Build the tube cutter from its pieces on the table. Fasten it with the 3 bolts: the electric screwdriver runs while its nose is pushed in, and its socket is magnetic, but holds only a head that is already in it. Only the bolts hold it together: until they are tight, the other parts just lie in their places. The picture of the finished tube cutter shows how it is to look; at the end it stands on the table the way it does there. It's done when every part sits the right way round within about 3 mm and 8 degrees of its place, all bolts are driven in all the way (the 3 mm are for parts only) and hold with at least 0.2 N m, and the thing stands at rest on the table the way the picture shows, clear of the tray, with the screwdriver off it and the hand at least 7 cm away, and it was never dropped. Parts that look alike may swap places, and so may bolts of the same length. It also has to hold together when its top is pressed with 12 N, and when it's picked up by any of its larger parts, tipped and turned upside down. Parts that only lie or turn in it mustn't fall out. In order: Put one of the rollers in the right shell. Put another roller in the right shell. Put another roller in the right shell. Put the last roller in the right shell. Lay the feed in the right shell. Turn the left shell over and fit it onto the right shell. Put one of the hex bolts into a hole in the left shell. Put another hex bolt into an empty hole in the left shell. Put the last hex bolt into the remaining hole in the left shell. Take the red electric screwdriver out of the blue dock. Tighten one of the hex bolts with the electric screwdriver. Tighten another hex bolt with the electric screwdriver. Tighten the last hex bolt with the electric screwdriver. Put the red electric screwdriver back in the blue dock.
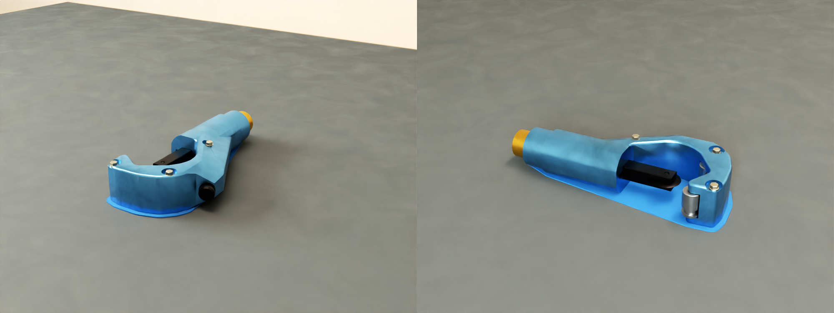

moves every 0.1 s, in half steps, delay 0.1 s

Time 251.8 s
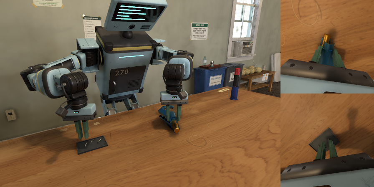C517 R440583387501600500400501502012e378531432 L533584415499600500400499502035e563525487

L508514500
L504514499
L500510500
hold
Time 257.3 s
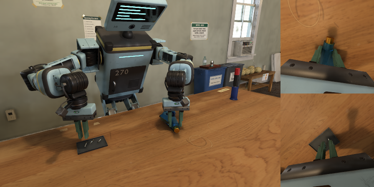C517 R440583387501600500400501502012e378531432 L534591415499600500400499502035e561528487

hold
L500500500
hold
L498496501
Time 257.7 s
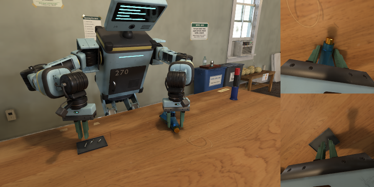C517 R440583387501600500400501502012e378531432 L534591414498600500400498502046e561529487

L498494501
L500484500
L502474499
L502464499
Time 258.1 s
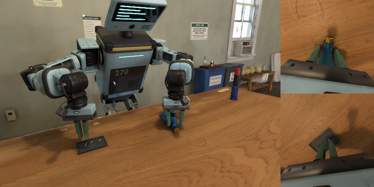C517 R440583387501600500400501502012e378531432 L534589414498600500400498502046e562528487

L500462500
L498468501
L498478501
L501488502
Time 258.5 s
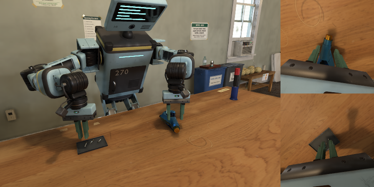C517 R440583387501600500400501502012e378531432 L534582414498600500400498502046e563524487

hold
L500500500
hold
hold
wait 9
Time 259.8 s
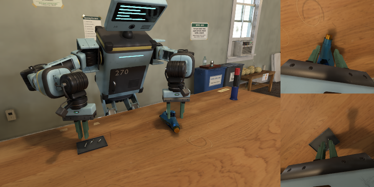C517 R440583387501600500400501502012e378531432 L534580415498600500400498502046e563523487

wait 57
R500502500500500500497
R500508500500500500506
R499516502500498500500
R498524507
R496530509500498500500
